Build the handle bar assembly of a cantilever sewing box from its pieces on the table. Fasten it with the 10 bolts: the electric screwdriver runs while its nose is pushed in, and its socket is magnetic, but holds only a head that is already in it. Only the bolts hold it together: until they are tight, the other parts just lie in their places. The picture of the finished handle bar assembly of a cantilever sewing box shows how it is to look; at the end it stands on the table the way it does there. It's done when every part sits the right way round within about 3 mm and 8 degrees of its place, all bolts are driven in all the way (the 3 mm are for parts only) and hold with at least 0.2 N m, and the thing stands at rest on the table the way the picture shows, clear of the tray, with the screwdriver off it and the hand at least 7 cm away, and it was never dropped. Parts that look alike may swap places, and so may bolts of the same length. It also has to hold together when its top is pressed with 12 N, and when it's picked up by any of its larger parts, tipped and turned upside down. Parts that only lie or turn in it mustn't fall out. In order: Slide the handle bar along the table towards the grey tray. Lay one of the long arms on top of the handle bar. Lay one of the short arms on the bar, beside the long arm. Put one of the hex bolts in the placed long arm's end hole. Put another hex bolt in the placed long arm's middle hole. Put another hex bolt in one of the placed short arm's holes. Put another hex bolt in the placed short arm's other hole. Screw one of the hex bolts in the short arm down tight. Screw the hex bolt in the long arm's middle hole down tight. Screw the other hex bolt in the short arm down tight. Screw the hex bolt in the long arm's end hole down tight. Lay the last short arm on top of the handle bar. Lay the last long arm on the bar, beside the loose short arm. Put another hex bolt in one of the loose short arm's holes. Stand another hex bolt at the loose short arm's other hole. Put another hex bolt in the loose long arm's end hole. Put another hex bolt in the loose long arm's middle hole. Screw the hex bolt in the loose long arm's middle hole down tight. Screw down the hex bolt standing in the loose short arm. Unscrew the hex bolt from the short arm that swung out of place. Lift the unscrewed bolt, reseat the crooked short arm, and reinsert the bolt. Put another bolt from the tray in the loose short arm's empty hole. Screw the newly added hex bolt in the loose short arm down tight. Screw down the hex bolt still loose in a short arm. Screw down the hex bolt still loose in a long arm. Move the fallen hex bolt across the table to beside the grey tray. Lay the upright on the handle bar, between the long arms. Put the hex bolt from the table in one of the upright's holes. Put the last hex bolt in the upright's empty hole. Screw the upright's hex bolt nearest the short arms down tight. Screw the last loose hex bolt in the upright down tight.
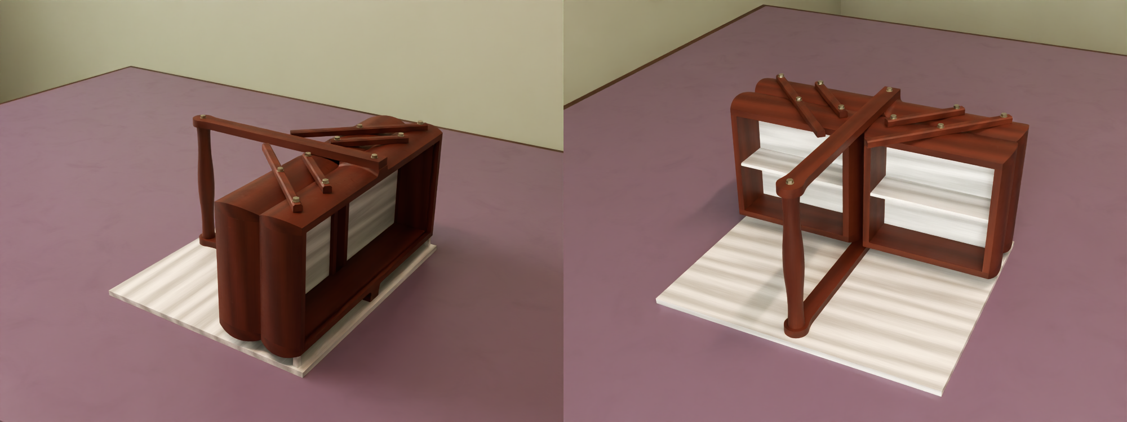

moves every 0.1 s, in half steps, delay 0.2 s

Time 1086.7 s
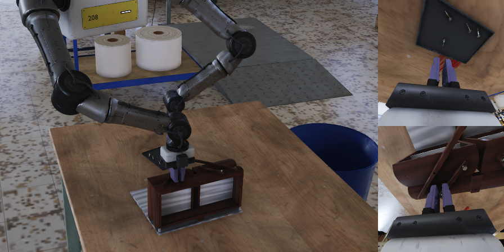C527 R501748641504600502573495568010e424669632 L495775749504600499422503563010e555678766

R496500489500388500500
R496500489500388500500e509478489
R498500490500408500500
R500498494500452500500
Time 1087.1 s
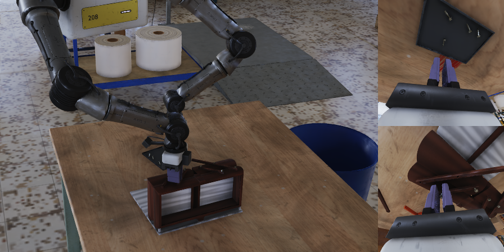C527 R499748641502600504508496600010e425664629 L495776749504600499422503563010e554678766

R500500500500488500490
R500500500
hold
R500500500500500500500
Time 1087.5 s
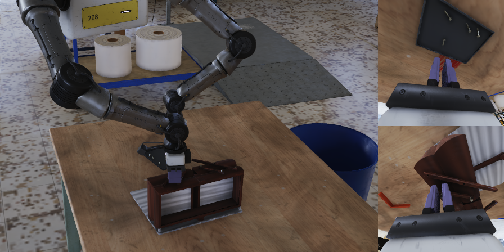C527 R499748640501600504487496599010e425663629 L495775749504600499422503563010e554678766

hold
hold
R500500500
hold
